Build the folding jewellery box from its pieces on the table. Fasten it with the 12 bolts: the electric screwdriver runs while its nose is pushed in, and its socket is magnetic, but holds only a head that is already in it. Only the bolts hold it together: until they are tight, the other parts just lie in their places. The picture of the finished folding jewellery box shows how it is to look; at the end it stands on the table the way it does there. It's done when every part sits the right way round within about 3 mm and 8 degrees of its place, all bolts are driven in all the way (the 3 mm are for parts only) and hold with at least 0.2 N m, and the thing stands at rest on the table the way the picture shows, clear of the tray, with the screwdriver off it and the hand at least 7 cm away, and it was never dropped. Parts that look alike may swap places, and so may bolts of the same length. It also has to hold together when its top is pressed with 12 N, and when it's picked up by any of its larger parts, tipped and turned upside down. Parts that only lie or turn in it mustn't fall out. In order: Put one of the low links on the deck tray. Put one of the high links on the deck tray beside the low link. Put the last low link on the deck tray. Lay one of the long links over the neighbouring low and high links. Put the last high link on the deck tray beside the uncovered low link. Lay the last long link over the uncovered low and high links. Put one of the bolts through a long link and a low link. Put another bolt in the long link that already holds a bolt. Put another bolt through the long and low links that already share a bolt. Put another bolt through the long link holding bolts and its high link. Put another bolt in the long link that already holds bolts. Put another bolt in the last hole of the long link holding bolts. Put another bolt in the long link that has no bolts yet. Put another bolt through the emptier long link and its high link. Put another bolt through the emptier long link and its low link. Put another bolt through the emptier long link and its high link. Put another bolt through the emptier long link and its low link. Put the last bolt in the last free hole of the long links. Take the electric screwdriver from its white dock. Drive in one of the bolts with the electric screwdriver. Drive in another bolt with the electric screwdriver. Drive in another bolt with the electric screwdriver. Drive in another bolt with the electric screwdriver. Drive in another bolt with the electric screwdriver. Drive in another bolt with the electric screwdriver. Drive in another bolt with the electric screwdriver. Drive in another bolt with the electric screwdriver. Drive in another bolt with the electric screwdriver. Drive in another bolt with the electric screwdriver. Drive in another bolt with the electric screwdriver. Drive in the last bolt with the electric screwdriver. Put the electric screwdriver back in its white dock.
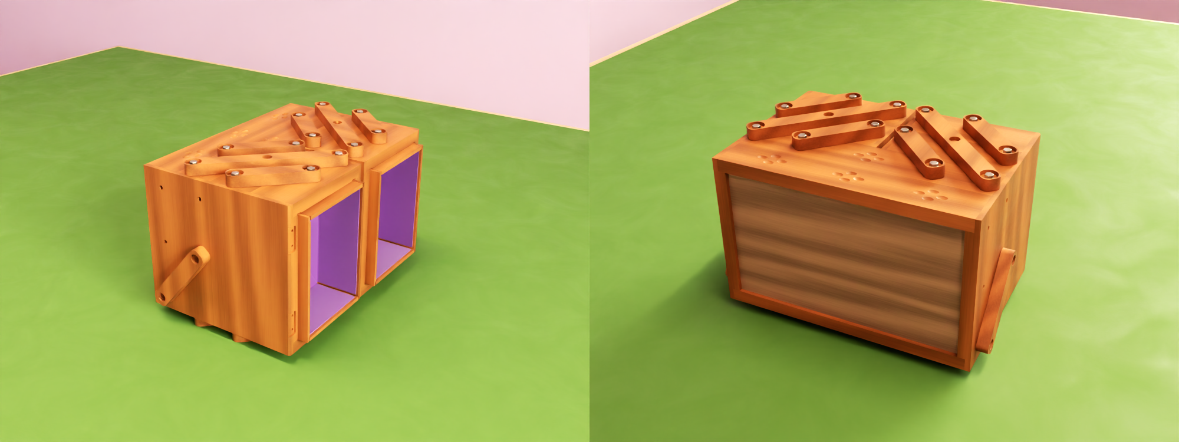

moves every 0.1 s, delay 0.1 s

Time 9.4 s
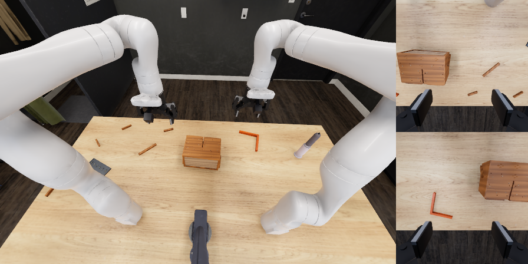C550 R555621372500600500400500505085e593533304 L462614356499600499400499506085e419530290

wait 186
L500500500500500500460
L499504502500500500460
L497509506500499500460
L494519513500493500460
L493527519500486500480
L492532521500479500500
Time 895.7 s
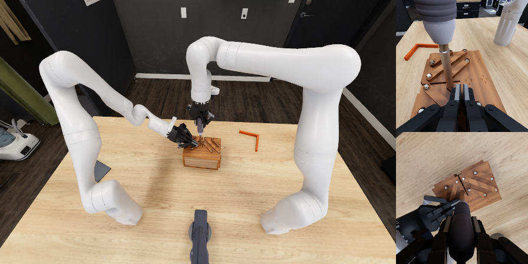C550 R503631369499600499584500445029e570542329 L496667366586546479476500403004e397561361

hold
R500504500
hold
hold
R500504500
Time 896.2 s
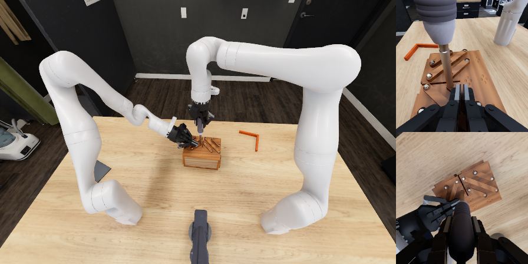C550 R503632369499600499584500445029e570542329 L496667366586546479476500403004e397561361

R500505500
hold
hold
hold
hold
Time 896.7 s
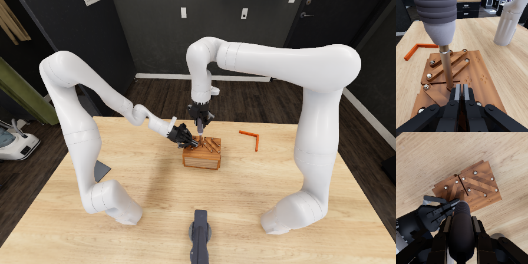C550 R503632369499600499584500445029e570542329 L496667366586546479476500403003e397561361

R501505500
hold
R501505500
R500505499
hold
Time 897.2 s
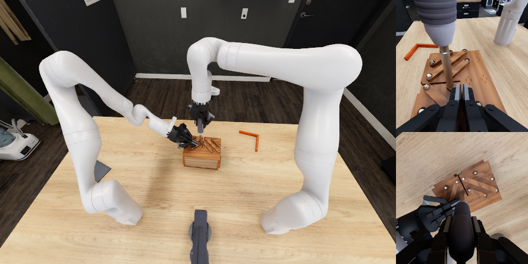C550 R503632369499600499584501445029e571542329 L496667366586546479476500403003e397561361

R500505500
hold
hold
R499505500
hold
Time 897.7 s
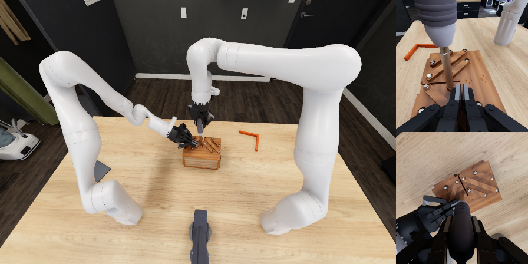C550 R503632369499600499584500446029e570542329 L496667366586546479476500403003e397561361

hold
hold
hold
hold
R500505499
hold
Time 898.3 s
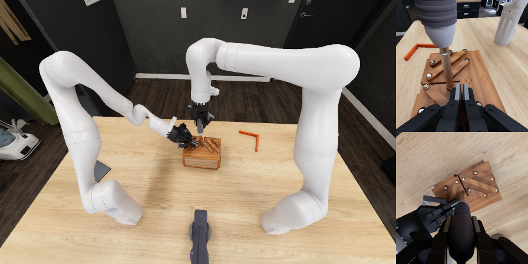C550 R503632369499600499584500445029e570542329 L496667366586546479476500403003e397561361

hold
R499505500
hold
hold
hold
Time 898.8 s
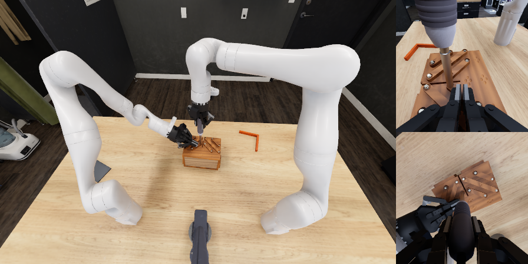C550 R502632369500600500584500445029e570542329 L496667366586546479476500403003e397561361

hold
hold
hold
hold
hold
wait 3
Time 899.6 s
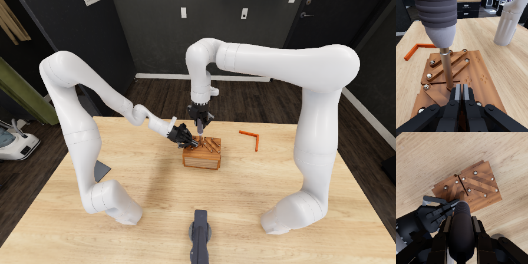C550 R502632369500600500584500445029e570542329 L496667366586546479476500403003e397561361

hold
hold
hold
hold
hold
hold
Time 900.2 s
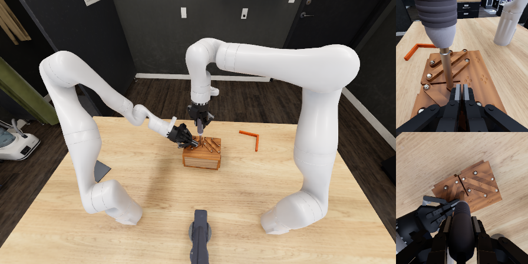C550 R502632369500600500584500445029e570542329 L496667366586546479476500403003e397561361

hold
hold
hold
hold
hold
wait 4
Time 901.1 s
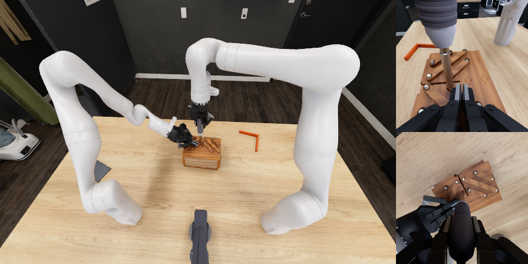C550 R502632369500600500584500445029e570542329 L496667366586546479476500403003e397561361

hold
hold
hold
hold
hold
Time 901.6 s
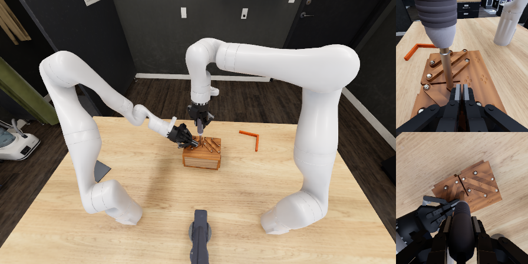C550 R502632369500600500584500445029e570542329 L496667366586546479476500403003e397561361

hold
hold
hold
hold
hold
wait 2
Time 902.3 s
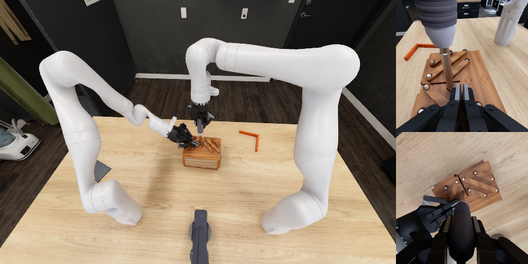C550 R502632369500600500584500445029e570542329 L496667366586546479476500403003e397561361

hold
hold
hold
hold
hold
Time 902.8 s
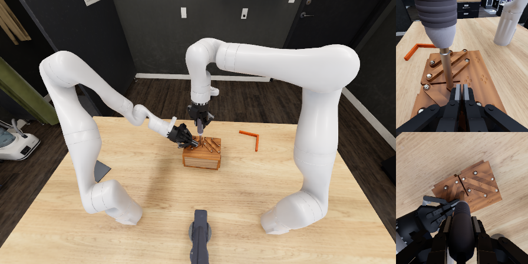C550 R502632369500600500584500445029e570542329 L496667366586546479476500403003e397561361

hold
hold
hold
hold
hold
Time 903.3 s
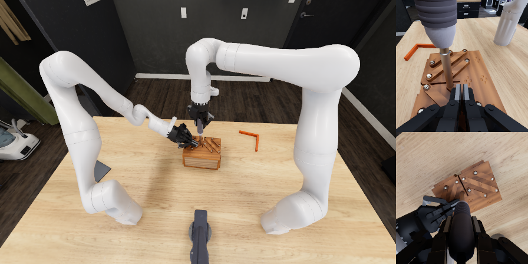C550 R502632369500600500584500445029e570542329 L496667366586546479476500403003e397561361

hold
hold
hold
hold
hold
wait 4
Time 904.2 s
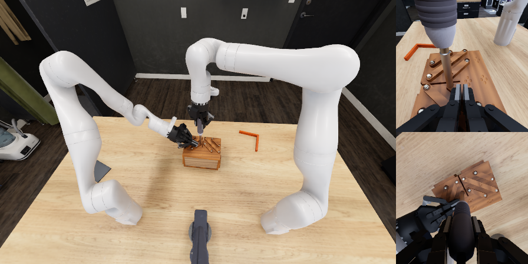C550 R502632369500600500584500445029e570542329 L496667366586546479476500403003e397561361

hold
hold
hold
hold
hold
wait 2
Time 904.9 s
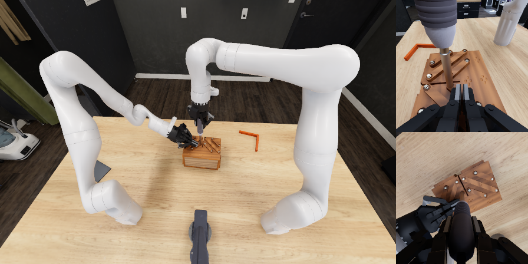C550 R502632369500600500584500445029e570542329 L496667366586546479476500403003e397561361

R500504500
R500500499
R500496499 L500502500
R500493498 L500498500
R500489499 L500494500
R500486500 L501491501
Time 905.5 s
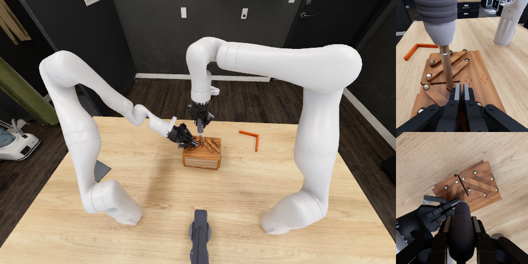C550 R503631369499600500584501445029e571542328 L496666366586546479476500403005e397560360

R501490505 L500491505
R502496512 L498495513
R502499519 L496499519
R503501517 L496504517
R503500511 L498507511
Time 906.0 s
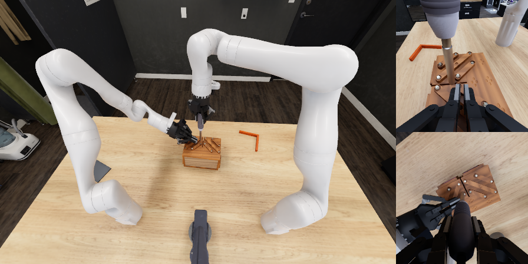C550 R503627374499600499584500445029e570544331 L495664372586547479476500403005e398559360

R501499505 L499508506
L500506502
L501505500
R500500500 L501504499
hold
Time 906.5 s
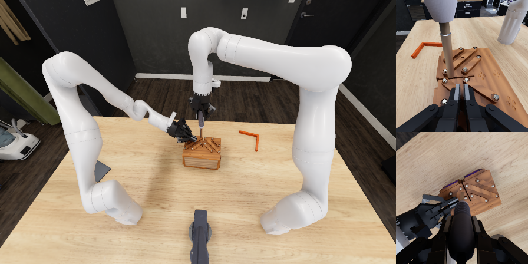C550 R504628376499600499584501445029e570544332 L495667374586546479476500403004e397562363

hold
hold
hold
hold
hold
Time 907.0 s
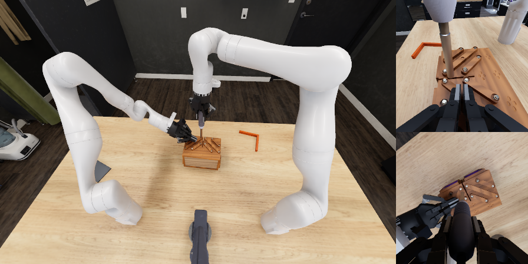C550 R504628376499600499584501445029e570544332 L495667374586546479476500403004e397562363

hold
hold
hold
hold
hold
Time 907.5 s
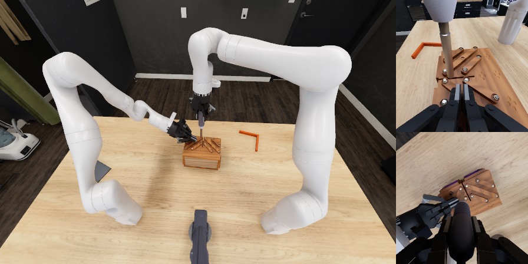C550 R504628376499600499584501445029e570544332 L495667374586546479476500403004e397562363

hold
hold
hold
hold
hold
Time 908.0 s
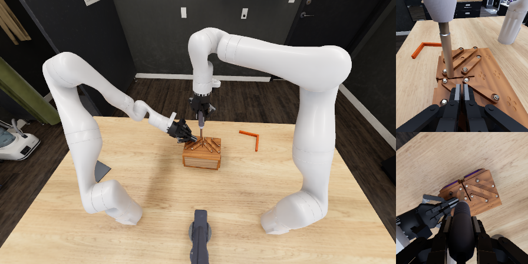C550 R504628376499600499584501445029e570544332 L495667374586546479476500403004e397562363

hold
hold
hold
hold
hold
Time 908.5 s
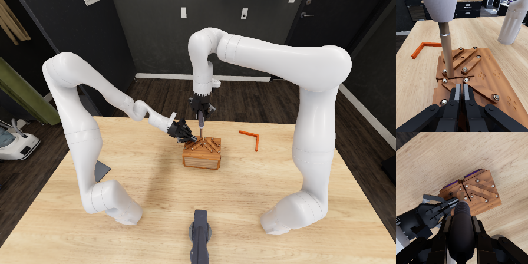C550 R504628376499600499584501445029e570544332 L495667374586546479476500403004e397562363

hold
hold
hold
hold
hold
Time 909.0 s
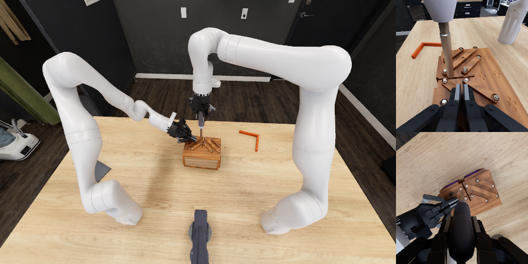C550 R504628376499600499584501445029e570544332 L495667374586546479476500403004e397562363

hold
hold
hold
hold
hold
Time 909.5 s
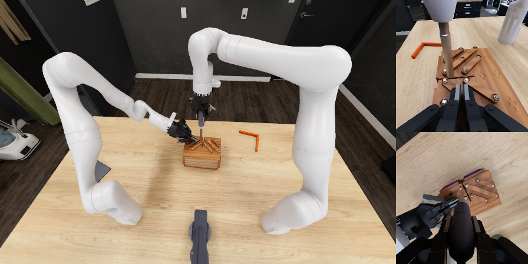C550 R504628376499600499584501445029e570544332 L495667374586546479476500403004e397562363

hold
hold
hold
hold
hold
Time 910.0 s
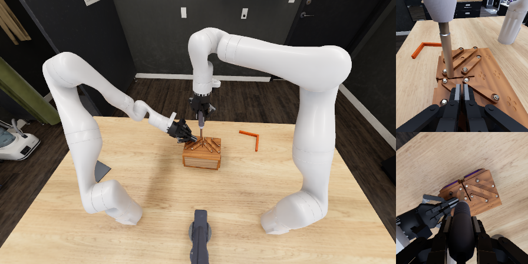C550 R504628376499600499584501445029e570544332 L495667374586546479476500403004e397562363

hold
hold
hold
hold
hold
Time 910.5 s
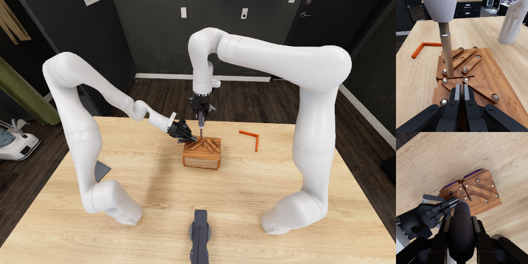C550 R504628376499600499584501445029e570544332 L495667374586546479476500403004e397562363

hold
hold
hold
hold
hold
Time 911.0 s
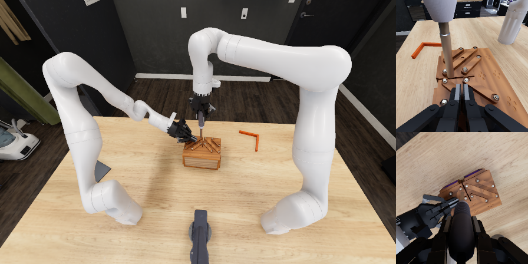C550 R504628376499600499584501445029e570544332 L495667374586546479476500403004e397562363

hold
hold
hold
hold
hold
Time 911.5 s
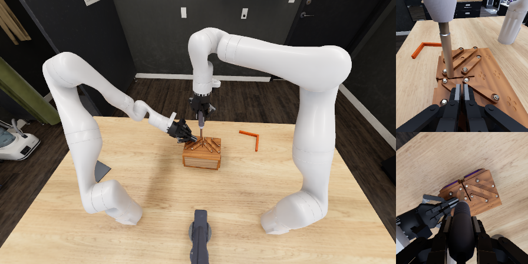C550 R504628376499600499584501445029e570544332 L495667374586546479476500403004e397562363

hold
hold
hold
hold
hold
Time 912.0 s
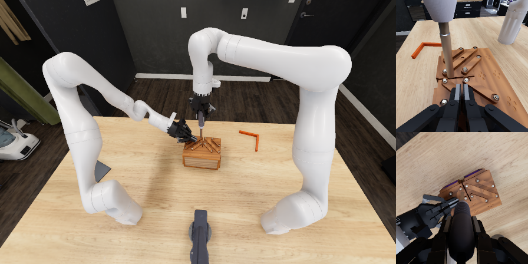C550 R504628376499600499584501445029e570544332 L495667374586546479476500403004e397562363

hold
hold
hold
hold
hold
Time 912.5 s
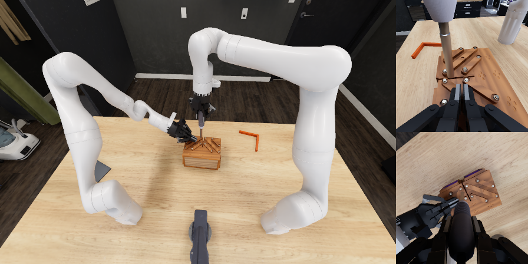C550 R504628376499600499584501445029e570544332 L495667374586546479476500403004e397562363

hold
hold
hold
hold
hold
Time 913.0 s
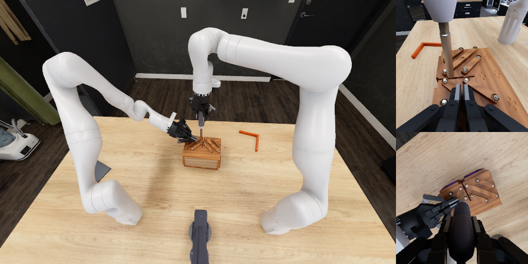C550 R504628376499600499584501445029e570544332 L495667374586546479476500403004e397562363

hold
hold
hold
hold
hold
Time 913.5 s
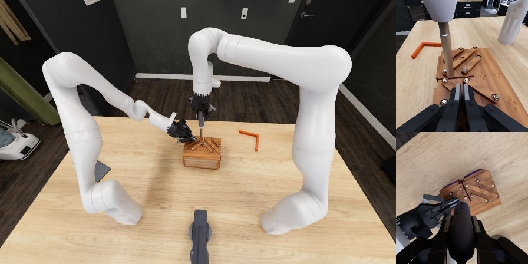C550 R504628376499600499584501445029e570544332 L495667374586546479476500403003e397562363

hold
hold
hold
hold
hold
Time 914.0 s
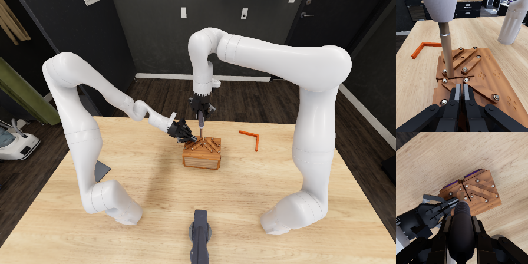C550 R504628376499600499584501445029e570544332 L495667374586546479476500403003e397562363

hold
hold
hold
hold
hold
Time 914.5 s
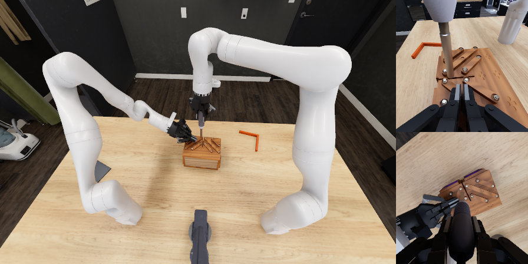C550 R504628376499600499584501445029e570544332 L495667374586546479476500403003e397562363

hold
hold
hold
hold
hold
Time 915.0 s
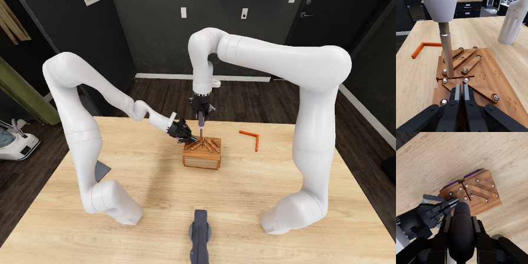C550 R504628376499600499584501445029e570544332 L495667374586546479476500403003e397562363

hold
hold
hold
hold
hold
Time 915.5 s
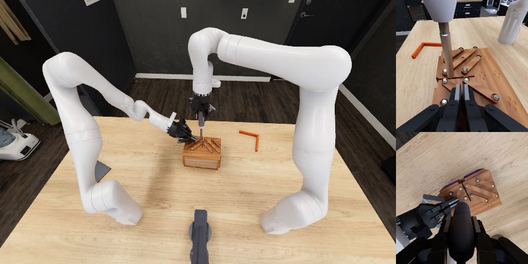C550 R504628376499600499584501445029e570544332 L495667374586546479476500403003e397562363

hold
hold
hold
hold
hold
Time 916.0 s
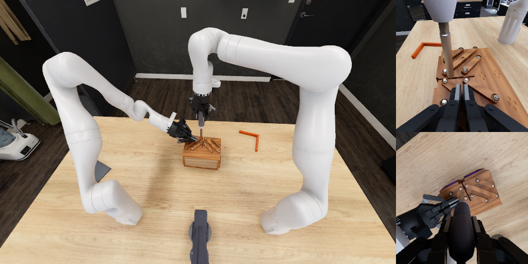C550 R504628376499600499584501445029e570544332 L495667374586546479476500403003e397562363

hold
hold
hold
hold
hold
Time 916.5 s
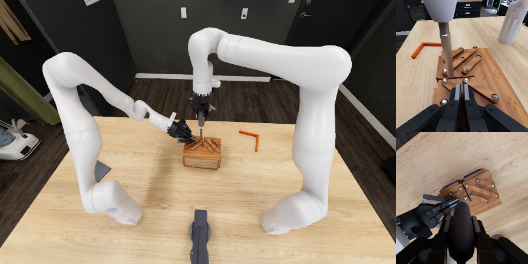C550 R504628376499600499584501445029e570544332 L495667374586546479476500403003e397562363

hold
hold
hold
hold
hold
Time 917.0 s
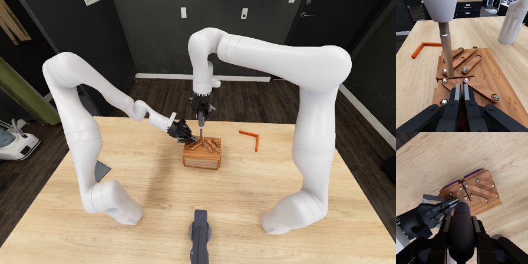C550 R504628376499600499584501445029e570544332 L495667374586546479476500403003e397562363

hold
hold
hold
hold
hold
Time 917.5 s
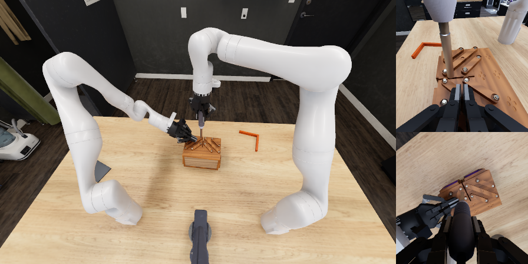C550 R504628376499600499584501445029e570544332 L495667374586546479476500403003e397562363

hold
hold
hold
hold
hold
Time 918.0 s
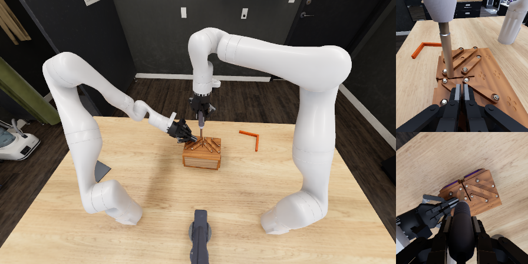C550 R504628376499600499584501445029e570544332 L495667374586546479476500403003e397562363

hold
hold
hold
hold
hold
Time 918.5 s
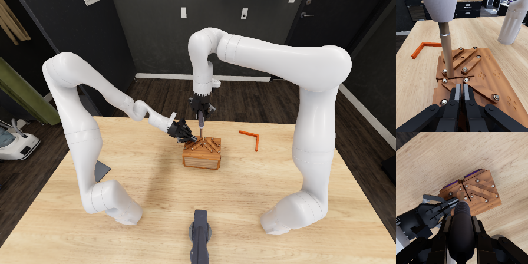C550 R504628376499600499584501445029e570544332 L495667374586546479476500403003e397562363

hold
hold
hold
hold
hold
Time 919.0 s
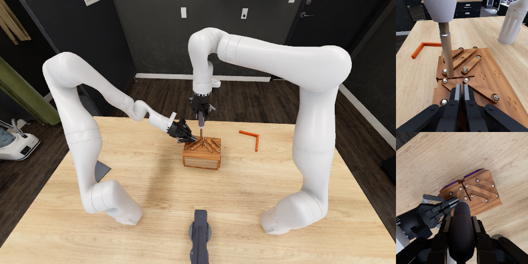C550 R504628376499600499584501445029e570544332 L495667374586546479476500403003e397562363

hold
hold
hold
hold
hold
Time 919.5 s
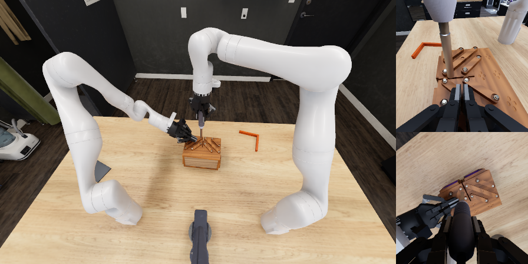C550 R504628376499600499584501445029e570544332 L495667374586546479476500403003e397562363

hold
R500500502
R501500505
R501501507
R501502507
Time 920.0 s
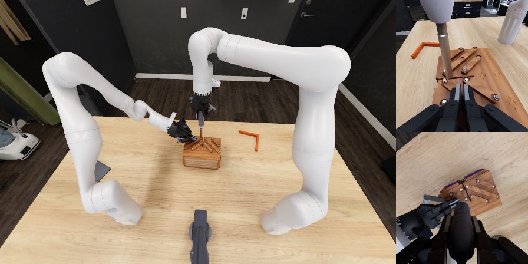C550 R504628378499600499584501445029e569545333 L495667374586546479476500403003e397562363

R500503505
R500502504
R500502502
R500503500e502502503
R500503499
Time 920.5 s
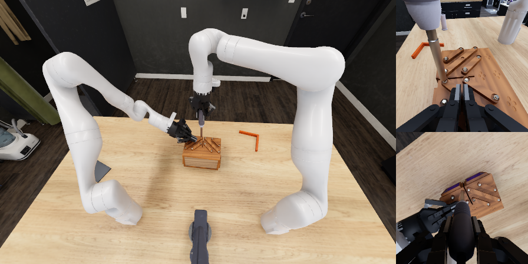C550 R504629380499600499584500445029e569546334 L495667374586546479476500403003e397562363

R500502500
R500504500
R499505501
R499506501
hold
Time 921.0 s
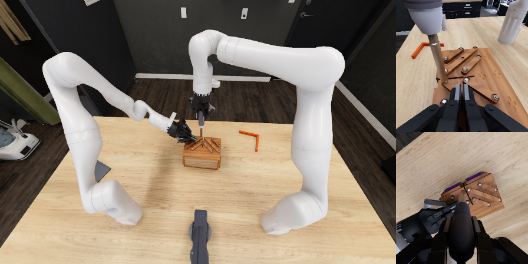C550 R504630380499600499584500445029e569546335 L495667374586546479476500403003e397562363

R501506500
hold
hold
R499506499
hold
